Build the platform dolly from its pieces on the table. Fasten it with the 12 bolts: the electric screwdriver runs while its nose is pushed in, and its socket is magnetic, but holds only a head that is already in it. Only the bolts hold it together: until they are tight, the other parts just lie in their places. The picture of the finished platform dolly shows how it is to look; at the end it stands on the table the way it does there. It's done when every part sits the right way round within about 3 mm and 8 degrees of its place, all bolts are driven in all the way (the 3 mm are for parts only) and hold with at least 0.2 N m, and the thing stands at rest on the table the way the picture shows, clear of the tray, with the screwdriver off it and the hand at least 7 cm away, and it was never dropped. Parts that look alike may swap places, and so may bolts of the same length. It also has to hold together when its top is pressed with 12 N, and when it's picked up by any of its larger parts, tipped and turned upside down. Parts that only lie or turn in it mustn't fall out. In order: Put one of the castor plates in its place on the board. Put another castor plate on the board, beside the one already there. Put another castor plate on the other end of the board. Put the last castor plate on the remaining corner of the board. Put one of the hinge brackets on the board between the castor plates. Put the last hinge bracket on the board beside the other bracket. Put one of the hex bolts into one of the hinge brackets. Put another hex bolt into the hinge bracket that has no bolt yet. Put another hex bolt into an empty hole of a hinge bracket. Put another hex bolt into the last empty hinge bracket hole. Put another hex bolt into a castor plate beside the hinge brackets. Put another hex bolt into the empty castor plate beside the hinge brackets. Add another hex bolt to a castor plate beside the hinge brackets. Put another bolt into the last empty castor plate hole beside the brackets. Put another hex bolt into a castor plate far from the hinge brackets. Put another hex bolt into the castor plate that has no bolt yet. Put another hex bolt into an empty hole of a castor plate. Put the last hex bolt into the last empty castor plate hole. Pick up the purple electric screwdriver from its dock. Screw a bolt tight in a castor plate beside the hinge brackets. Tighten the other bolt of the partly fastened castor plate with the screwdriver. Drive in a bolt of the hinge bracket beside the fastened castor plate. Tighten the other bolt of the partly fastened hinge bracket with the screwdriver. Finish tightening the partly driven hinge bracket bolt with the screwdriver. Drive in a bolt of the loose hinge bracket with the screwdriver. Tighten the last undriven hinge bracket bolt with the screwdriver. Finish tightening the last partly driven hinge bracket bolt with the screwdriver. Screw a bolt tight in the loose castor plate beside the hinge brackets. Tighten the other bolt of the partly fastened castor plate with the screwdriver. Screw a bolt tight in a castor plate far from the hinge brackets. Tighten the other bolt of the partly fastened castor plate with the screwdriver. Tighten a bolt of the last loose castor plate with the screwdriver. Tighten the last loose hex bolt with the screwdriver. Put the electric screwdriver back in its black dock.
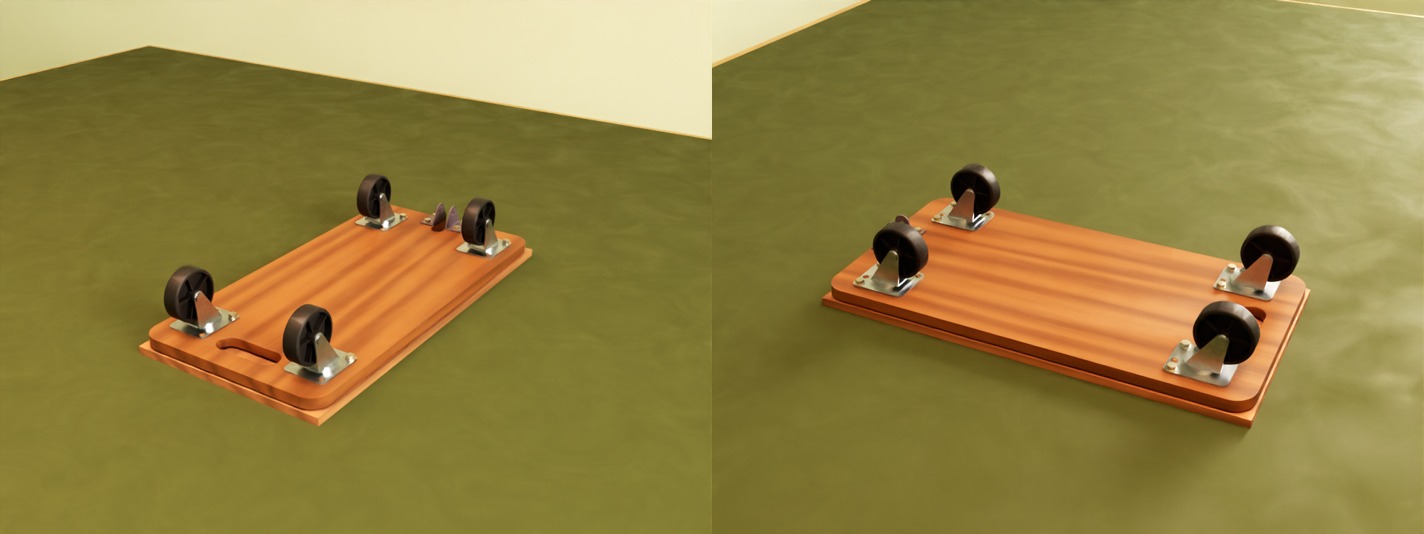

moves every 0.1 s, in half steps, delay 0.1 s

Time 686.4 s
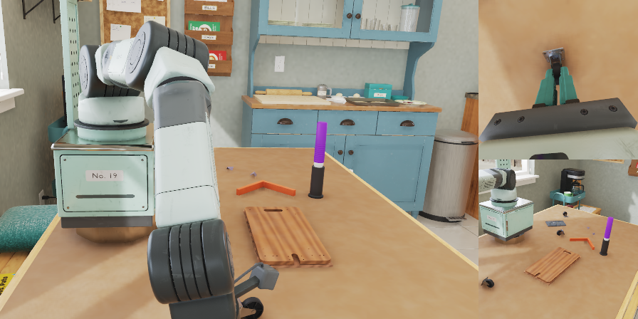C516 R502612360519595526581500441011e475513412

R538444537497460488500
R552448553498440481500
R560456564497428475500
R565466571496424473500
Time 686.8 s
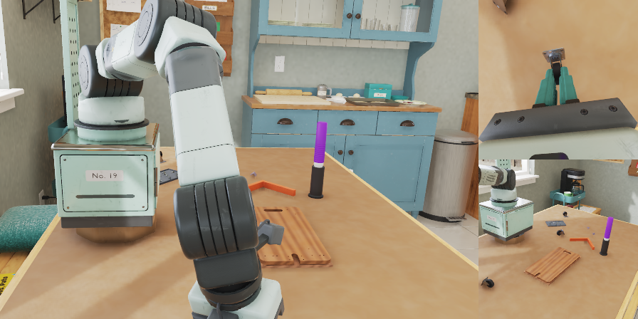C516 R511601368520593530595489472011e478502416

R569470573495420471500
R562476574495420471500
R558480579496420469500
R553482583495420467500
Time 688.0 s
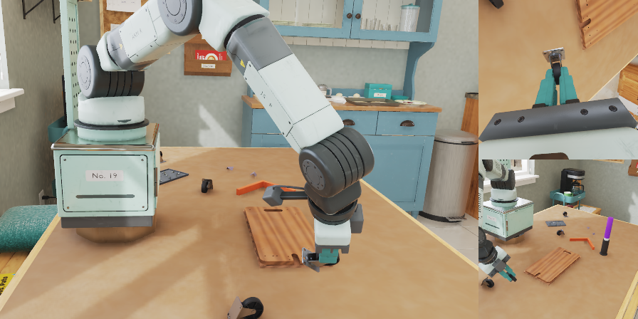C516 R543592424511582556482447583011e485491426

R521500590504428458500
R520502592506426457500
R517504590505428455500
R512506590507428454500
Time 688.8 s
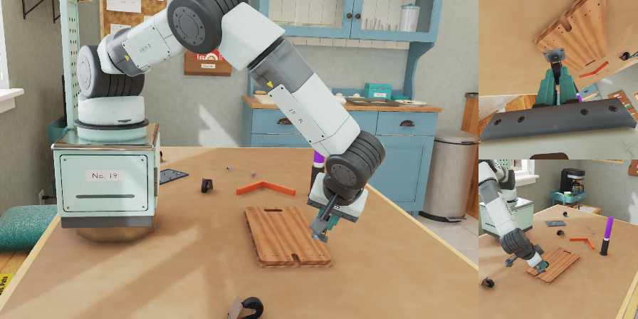C516 R548595459497573568403482515011e489499426

R497534550507460472500
R499524525506478484500
R500512509
hold
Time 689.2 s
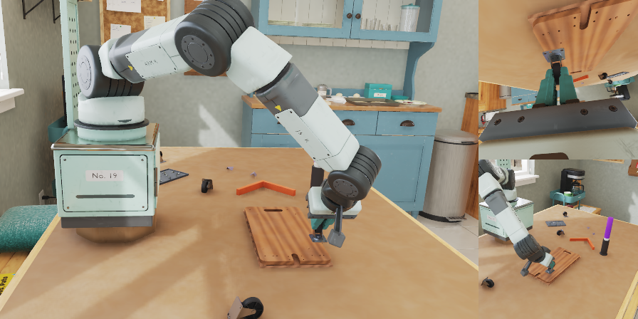C516 R548600468492571570401500489011e491505425

hold
hold
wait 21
R500508500
R499518498503500501500
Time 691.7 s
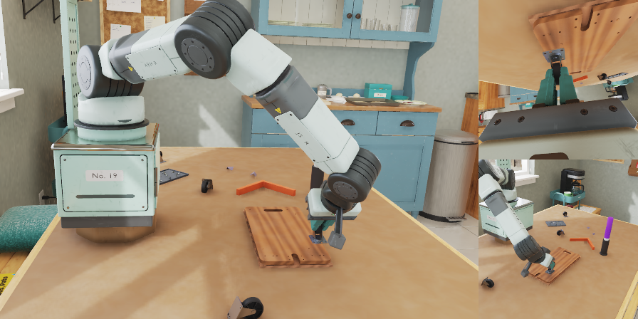C516 R548601468492571570401500489011e491505425

R497524499504500503500
R497524499504500503500
R498520501
R500514500
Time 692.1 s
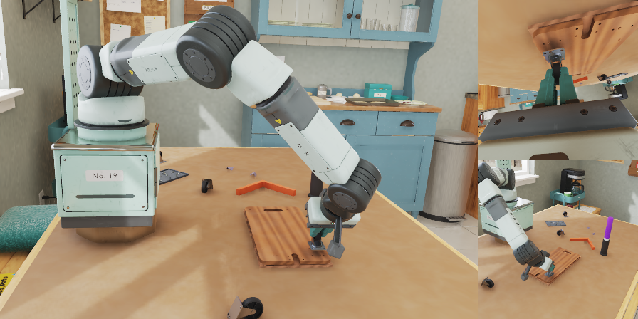C516 R547606468491569572401498489011e492510425

R500508500
R500504500
hold
hold
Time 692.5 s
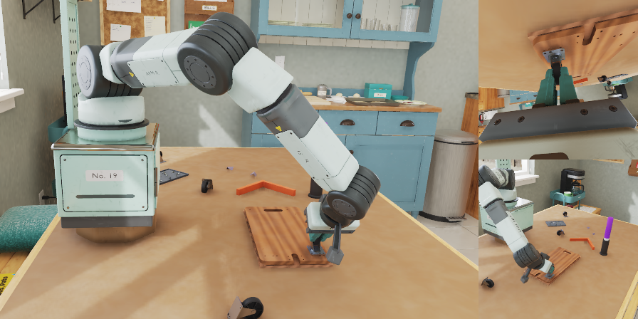C516 R547607468491569572401499489011e492511425

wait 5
R502502499
hold
R500504500
hold
R500502500
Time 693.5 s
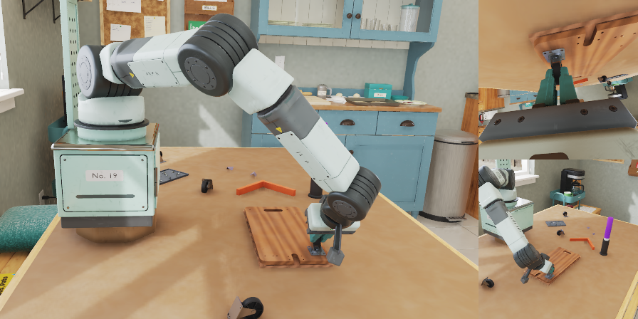C516 R547608468491569572401499489011e493512425

R500502500
R500504500
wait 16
R500504500500500500516
hold
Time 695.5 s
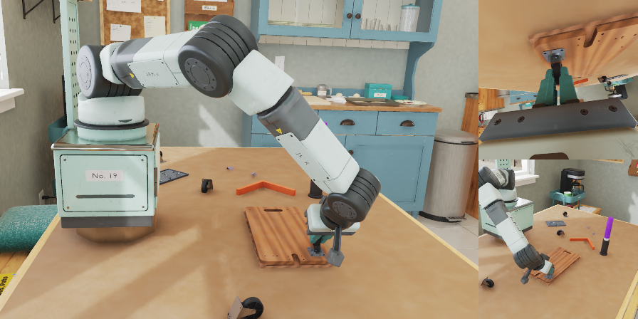C516 R547608468491569572401499489011e493512425

hold
hold
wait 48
R501498497
R502490490
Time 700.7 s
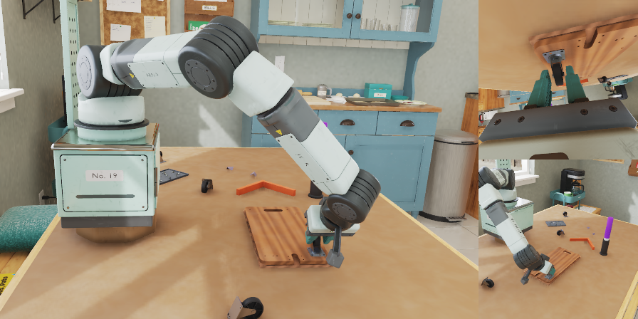C516 R548608468491569572401499489027e493513425

R500482482499502503500
R498474472494514514500
R494470465484526527500
R492474464477538540500
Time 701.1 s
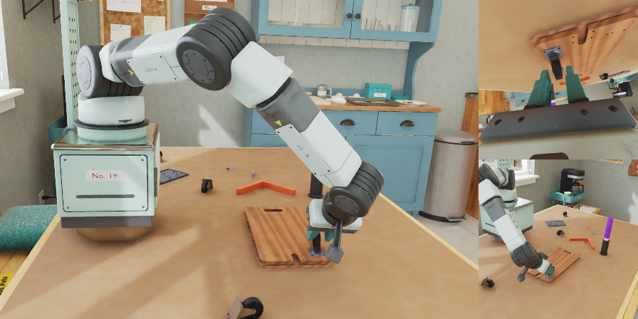C516 R547603462491572569401488499027e492506426

R488482466472548549505
R485490465470556552500
R485494465469558551500
R485494465468558549500
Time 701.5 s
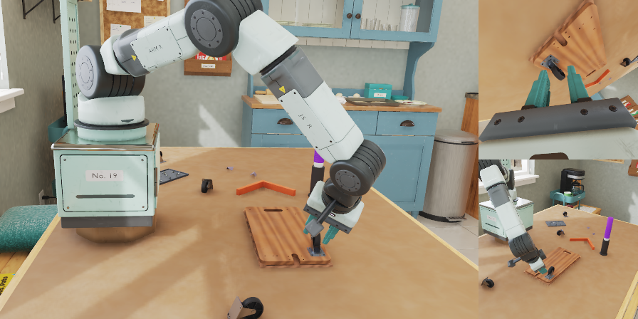C516 R544601455488581557419459541032e495495433

R487492464468560549500
R485494465469562546500
R483496468465562543500
R480498467466562541500
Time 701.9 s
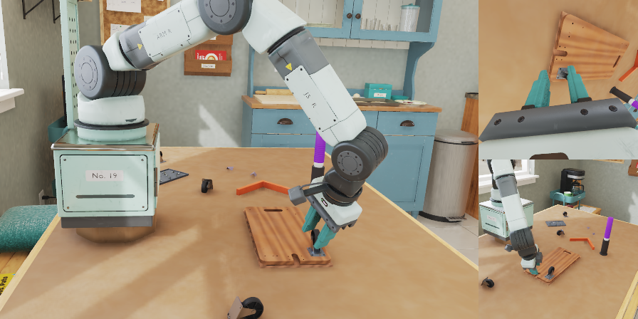C516 R541599447481588543462453580032e500488443

R482498467464564540500
R480498463463566538500
R481498465461564534500
R479500466460566532500
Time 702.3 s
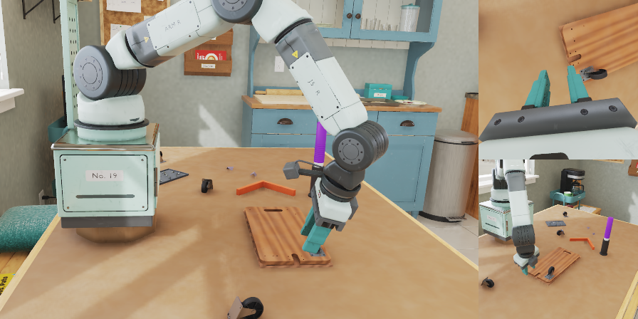C516 R537599440474592529516474595032e504486452

R480500467459566531500
R480500467458564529500
R478500468456566528500
R477500471457564525500
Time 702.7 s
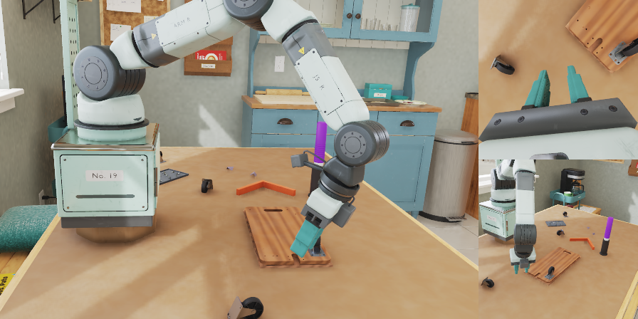C516 R533599433465592515561510579032e509487462

R476500469454566524500
R476500469453564523500
R476502469450564520500
R477502471449562518500
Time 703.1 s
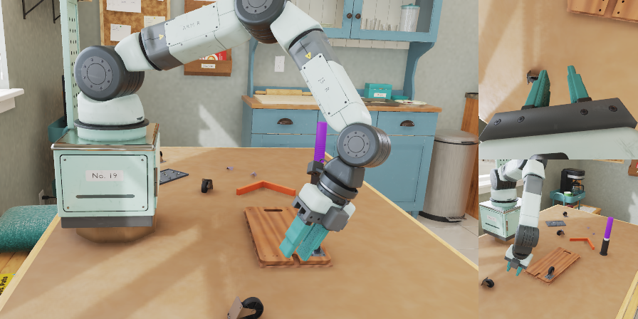C516 R528599427454589503584542534032e514493471

R477504471448564516500
R475502472447562514500
R474502473445560515500
R476502474443558512500
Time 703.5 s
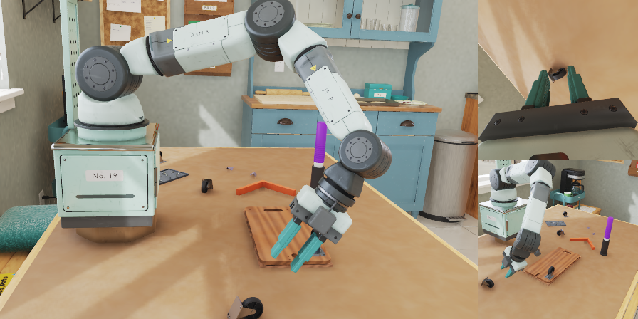C516 R522599421443582493580554475032e519502478

R476502474441556511500
R474504475441554511500
R473508475438554510500
R473510475435552509500
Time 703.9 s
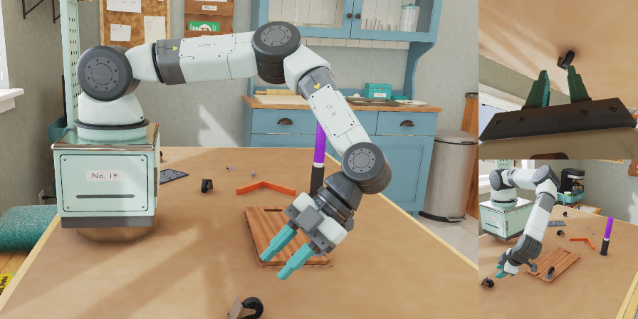C516 R517600415432572484556536425032e522514484

R475512476436550506500
R479514479447540505500
R482514480458530505500
R490508489477514502500
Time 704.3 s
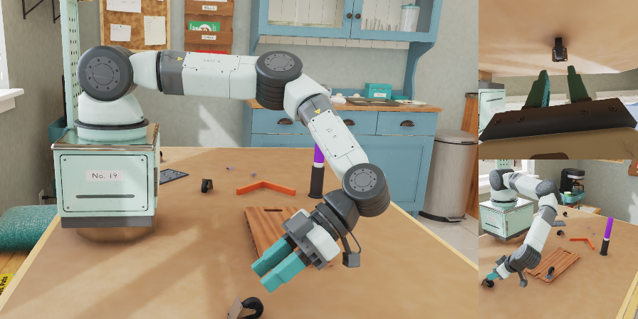C516 R512603411424561479529504404032e522528485

R496504497
hold
hold
hold
hold
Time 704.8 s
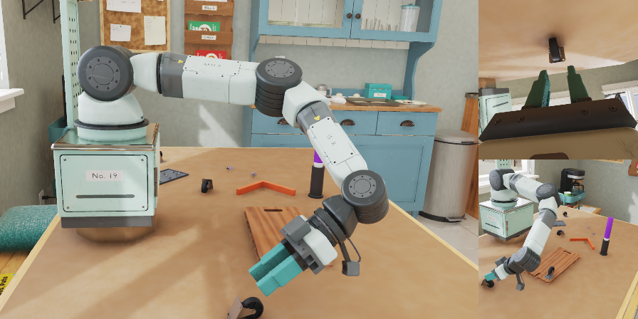C516 R512603410423561478527500404032e522529486

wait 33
R500502500
R499512498
R499524498
R500534500
R501538502
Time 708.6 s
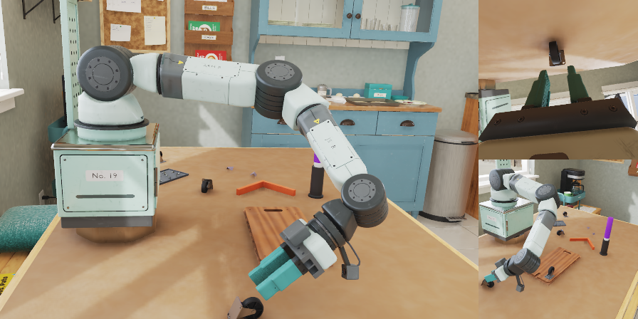C516 R512607410423561478527500404032e522532485

R499534503
R499526503
R500516500
R500510500
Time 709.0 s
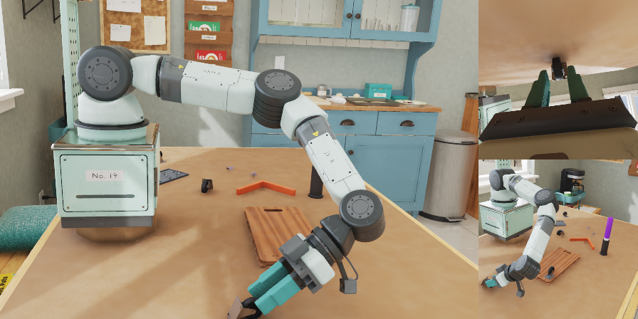C516 R512613411423560478527500404032e522536484

hold
hold
R500500500500500500468
hold
hold
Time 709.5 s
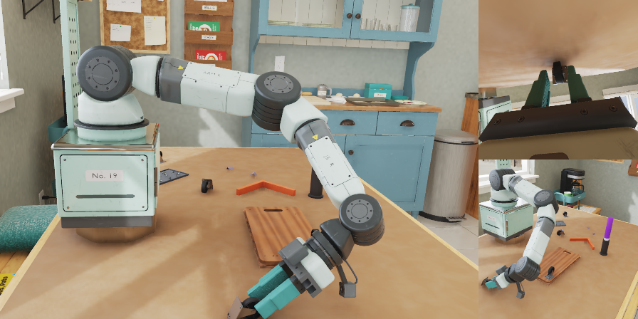C516 R512614411423561478527500404032e522536483

hold
hold
hold
hold
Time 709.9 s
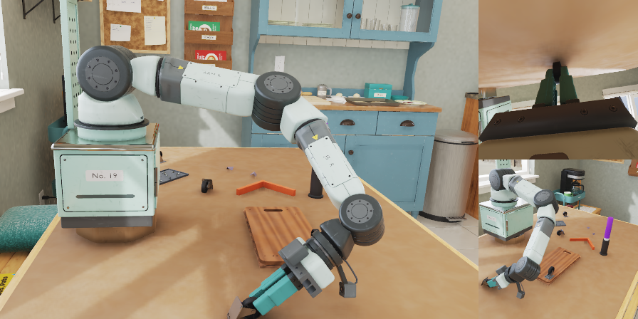C516 R512614411423561478527500404011e522536483

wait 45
R500492500
R500476500e503490510
R508458507508490503500
R518446520521474507500
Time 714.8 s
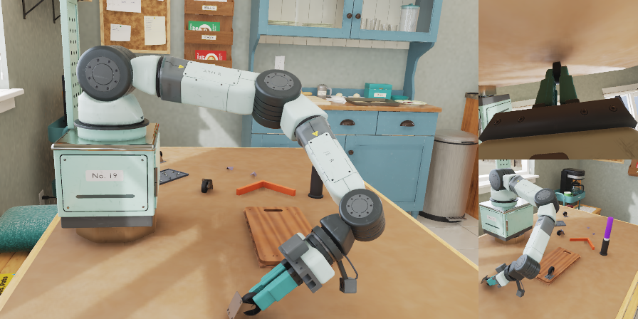C516 R513608412424561477532505405011e522533486

R527446534534458515500
R534460548544446521500
R535476554550440525500
R536482556551438527500
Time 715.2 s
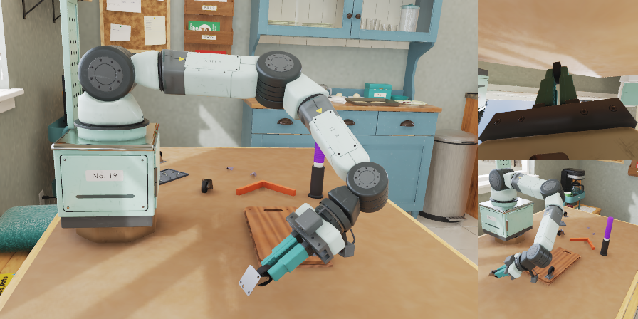C516 R519601420426559468559535427011e522523496

R531484556549442528500
R530486559551440531500
R528490558549440532500
R529490559548440535500
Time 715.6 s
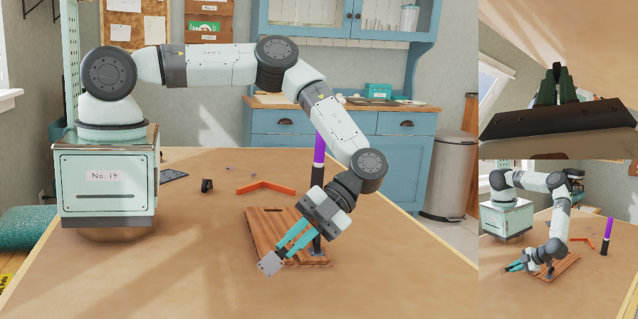C516 R525598432430557456570568476011e521516505

R526490559544442536500
R524492564545440538500
R520494564544440541500
R519498562542442542500
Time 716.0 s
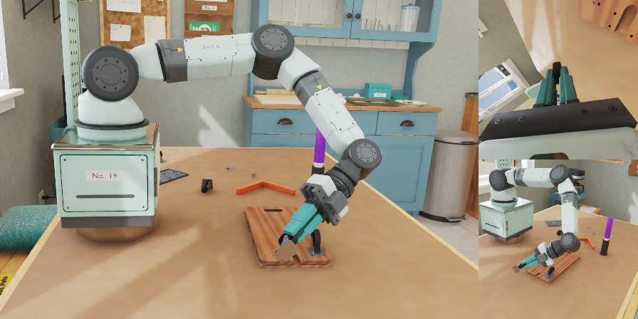C516 R530596445436554445547584528011e519510513

R515500564541442544500
R512502563540442547500
R512500561539444548500
R510498562537444549500
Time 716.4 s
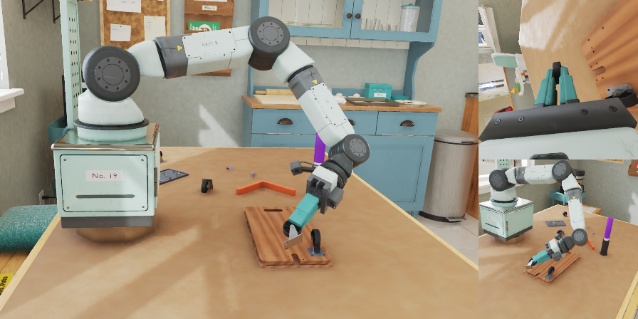C516 R534596460445551434491575566011e516506519

R509500560535444550500
R507504561534444552500
R502506559530446552500
R500508560529444555500
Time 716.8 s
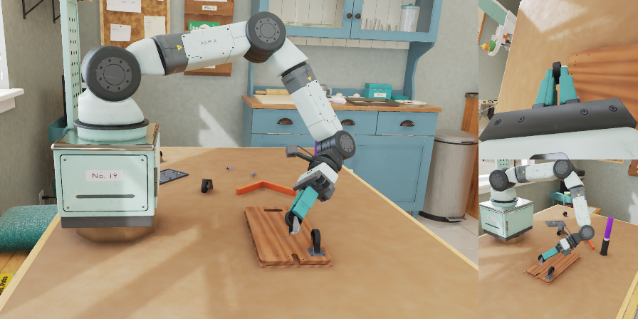C516 R535597471454549426445550568011e513503524

R501514562528444558500
R502520559525446557500
R500530551521454548500
R499538534514470533500
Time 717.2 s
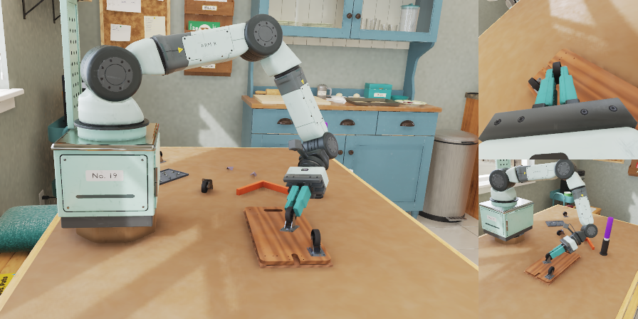C516 R535602485465547419410506542011e512504529

R496538520507482519500
R497530508
R499518503501498502500
R502510499
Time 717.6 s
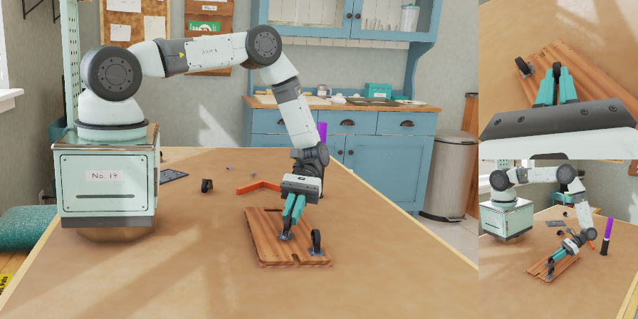C516 R535607486467546418407500537011e512510530

R499506498
hold
hold
R502500499
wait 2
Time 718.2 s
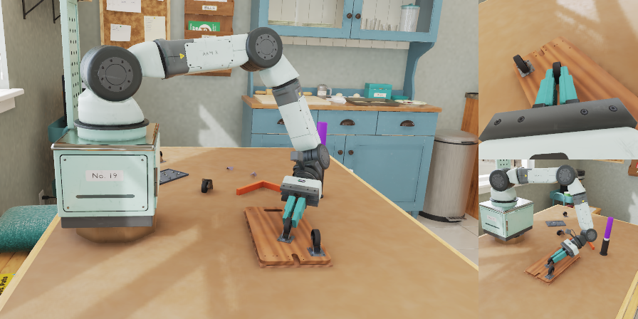C516 R535608486467547418407500538011e513511530

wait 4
R500500500500500500521
hold
hold
hold
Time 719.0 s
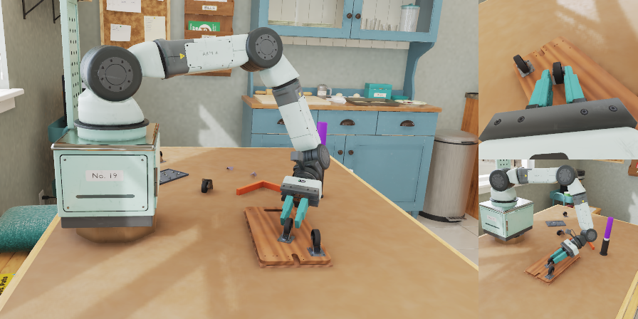C516 R535608486467547418407500538032e513511530

hold
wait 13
R502496504
R502486508
R503476512505500497500
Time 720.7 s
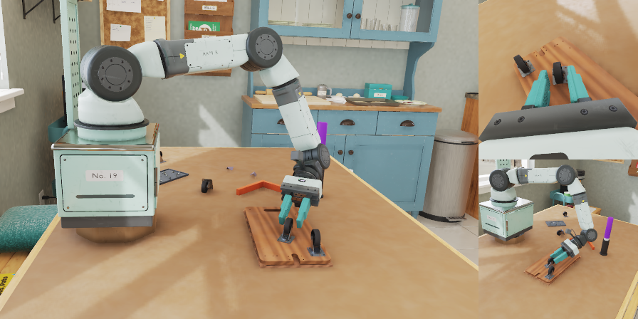C516 R535607487467547418407500538032e512510530

R503470512515500495500
R503470505532502489500
R498474496552502484500
R495478489565502478500
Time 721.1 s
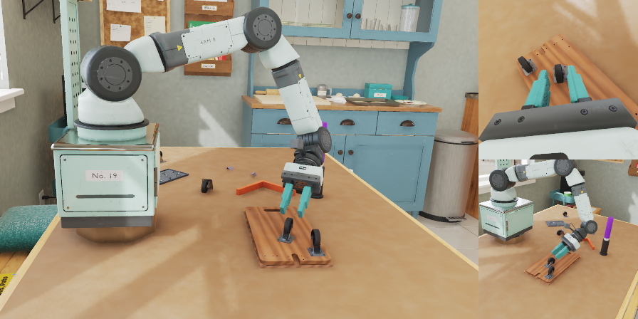C516 R535601487472571436408498538032e511492523

R496480487571502472500
R498476487572502470500
R497472490572502470500
R499472494562500472500
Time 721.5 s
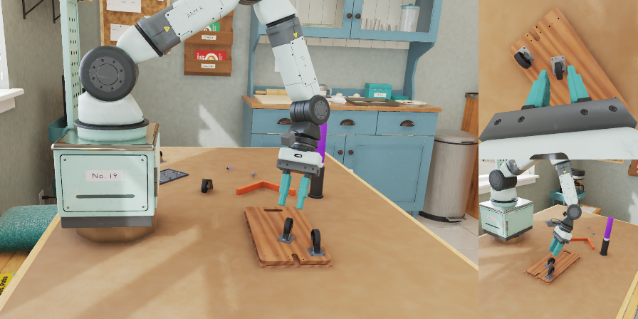C516 R534596485488596475408498538032e503468495

R500478496549500477500
R501486497532500484500
R501494497516500492500
hold
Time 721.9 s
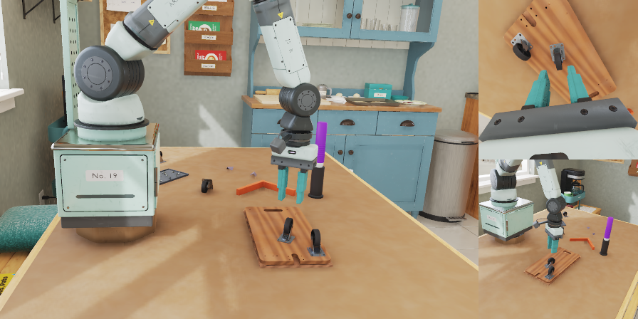C516 R534593484500600500407500537032e496462477

hold
hold
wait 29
R501512502
R501526502
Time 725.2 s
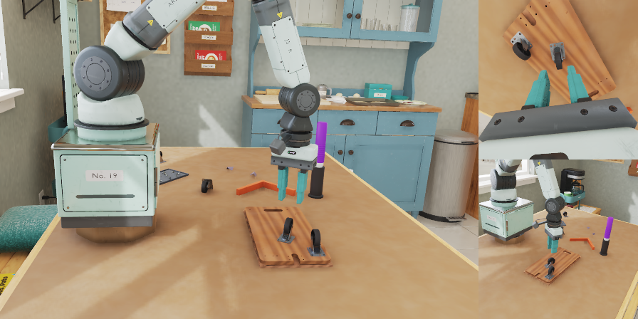C516 R534593484500600500407500537032e497463477

R498542501500502500500
R497550499
R500546500
R501538502
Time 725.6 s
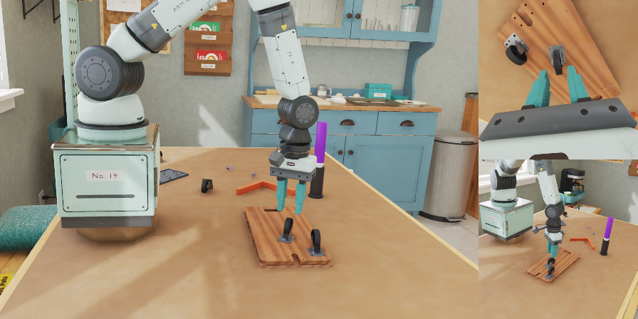C516 R534603484500600500408500538032e503470478

R501526502
R500518500
R501510497
hold
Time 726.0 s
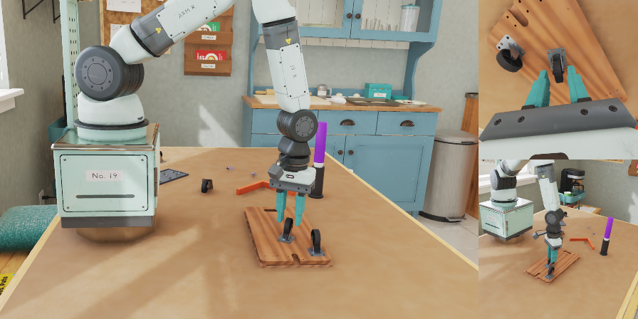C516 R534608485500600500408500538032e505473479

hold
R500498500500500500468
hold
hold
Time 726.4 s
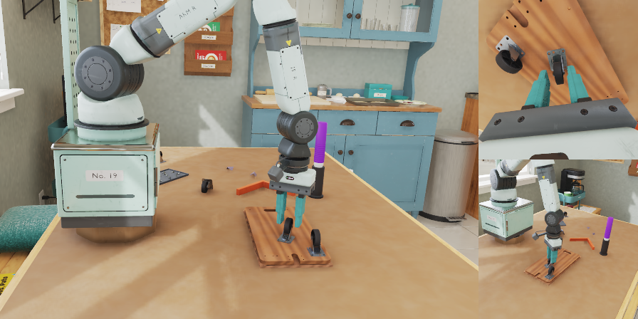C516 R534608484500600500408500538027e505473479

hold
hold
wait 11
R500498500
R500488500
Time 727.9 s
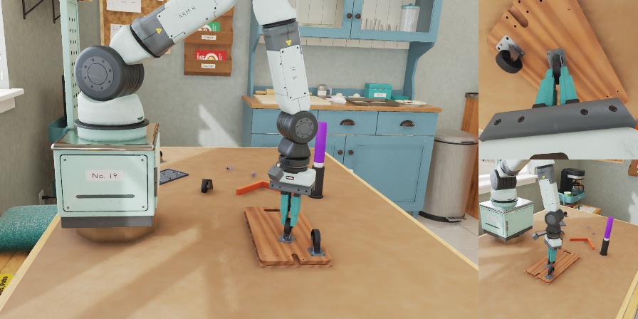C516 R534608484500600500408500538011e505473479

R496474495500496500500
R485466478500482500500
R473464458500466500500
R458472440500452500500
